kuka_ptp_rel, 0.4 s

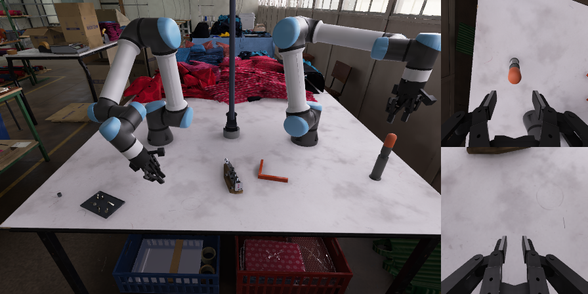R joints -15 10 122 116 66 65, 507 -300 81, -14 46 -88, 99 13 -9, 27. L joints -54 -15 110 96 90 -39, 394 647 294, 0 0 -100, 26 -97 0, 60. Camera 1267 -17 686, -85 -3 -52, -3 100 -1

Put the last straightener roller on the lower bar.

R: PTP_REL {A1 -4.14, A2 -0.95, A3 -0.84, A4 3.32, A5 13.09, A6 -0.46}
